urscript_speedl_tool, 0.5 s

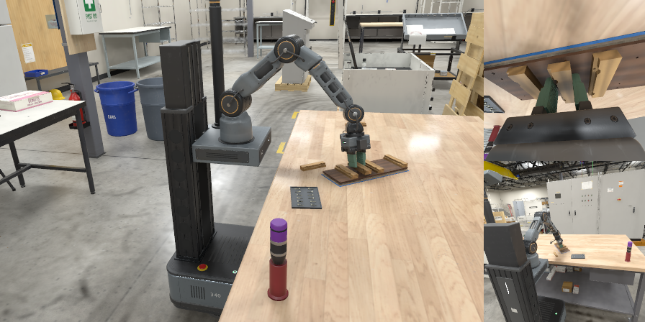R 422 576 1342, 9 97 -24, 92 1 38, 28. Base. Camera 616, -1 38 92, 100 3 0

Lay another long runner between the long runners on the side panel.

speedl(in_tool([0.003, -0.001, 0.013, 0.00, 0.00, 0.00]), a=5)
rq_move(255)
set_base([0.000, 0.000, 0.000])
